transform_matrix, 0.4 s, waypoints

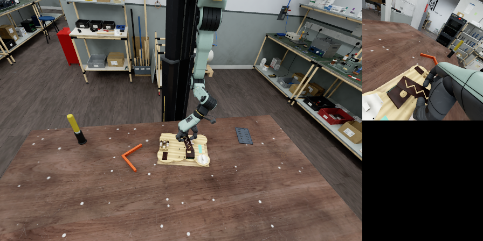R 311 -332 843, 14 -6 -99, -48 -88 -2, 18, tips 22 30 129, 23 82 131, 8 53 80, -14 50 70. Base. Camera 687 -853 1592, -47 56 -68, 71 70 9
matrix: 0.865 -0.481 0.143 0.311 -0.478 -0.876 -0.058 -0.332 0.154 -0.018 -0.988 0.843; gripper: 0.018; thumb: 0.022 0.030 0.129; index: 0.023 0.082 0.131; middle: 0.008 0.053 0.080; ring: -0.014 0.050 0.070
base: 0.000 0.000 0.000

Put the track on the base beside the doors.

matrix: 0.712 -0.693 0.112 0.300 -0.686 -0.721 -0.104 -0.350 0.153 -0.003 -0.988 0.824; gripper: 0.004; thumb: 0.023 0.032 0.128; index: 0.024 0.078 0.129
